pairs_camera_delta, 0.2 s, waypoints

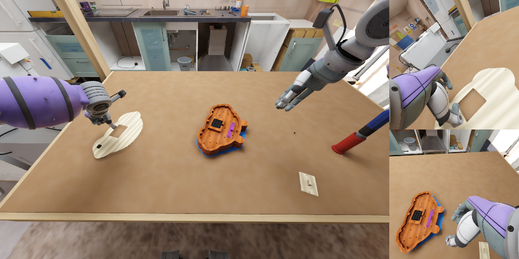R 259 -78 397, -49 69 53, 54 -24 81, 39, tips 15 19 125, 21 73 126, 4 74 125, -12 74 122. L -379 -19 584, -1 66 75, 86 38 -33, 23, tips 16 -20 106, 16 -73 107, 7 -43 74, -10 -40 66. Base. Head 0 50. Camera 1253, 0 -64 -77

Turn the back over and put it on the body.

R: position x=-15 y=+6 z=+15 rotation rx=-7.0 ry=-3.5 rz=+14.6 grip=-2 thumb thumb_x=+0 thumb_y=+1 thumb_z=+0 index index_x=+0 index_y=+0 index_z=+0 middle middle_x=+0 middle_y=-1 middle_z=+0 ring ring_x=+0 ring_y=-1 ring_z=+0 | L: position x=-20 y=-9 z=+28 rotation rx=+1.6 ry=-9.4 rz=-7.9 grip=-1 thumb thumb_x=+0 thumb_y=+0 thumb_z=+0 index index_x=+0 index_y=+0 index_z=+0 middle middle_x=+0 middle_y=+0 middle_z=+1 | base forward=+0 left=+1 turn_left=+0.0
